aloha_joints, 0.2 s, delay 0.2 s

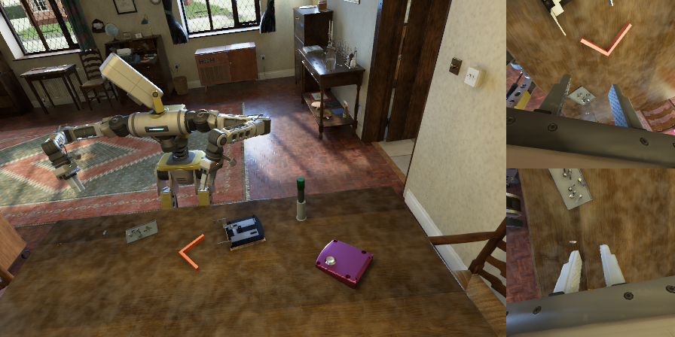R joints 63 83 -51 119 -79 78 -73, 397 -299 277, 26 35 -90, 90 25 35, 28. L joints 64 82 -50 119 -79 80 -73, 395 293 281, 25 -34 -91, 89 -28 35, 55. Torso joints 419. Base. Camera 1303 649 987, -81 -14 -57, -9 99 -11
[1.121, 1.429, -0.881, 2.083, -1.378, 1.398, -1.281, 0.50, 1.099, 1.452, -0.882, 2.074, -1.374, 1.365, -1.277, 0.26, 0.419, 0.000, 0.000, 0.000]

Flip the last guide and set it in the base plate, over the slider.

[1.121, 1.429, -0.881, 2.083, -1.378, 1.398, -1.281, 0.50, 0.970, 1.565, -0.958, 1.995, -1.321, 1.115, -1.269, 0.26, 0.419, 0.000, 0.000, 0.000]
